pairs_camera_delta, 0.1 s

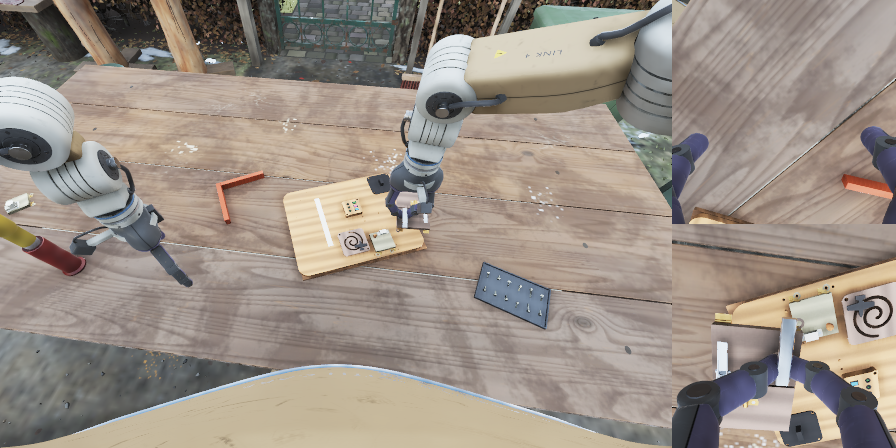R 147 -23 608, 1 53 85, -100 -3 3, 0, tips 0 -7 144, 0 4 145. L -320 64 553, 0 54 84, -64 -64 42, 115, tips 0 66 146, 0 -66 147. Base. Head 0 57. Camera 617, 0 -54 -84

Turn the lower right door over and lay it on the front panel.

R: position x=+1 y=+7 z=+6 rotation rx=+0.4 ry=-4.4 rz=-7.9 thumb thumb_x=+0 thumb_y=+17 thumb_z=-10 index index_x=+0 index_y=-25 index_z=-16 | L: position x=+0 y=+0 z=+0 rotation rx=+0.0 ry=-0.2 rz=+0.0 grip=-1 thumb thumb_x=+0 thumb_y=+0 thumb_z=+0 index index_x=+0 index_y=+1 index_z=+0 | base forward=+0 left=+0 turn_left=+0.0
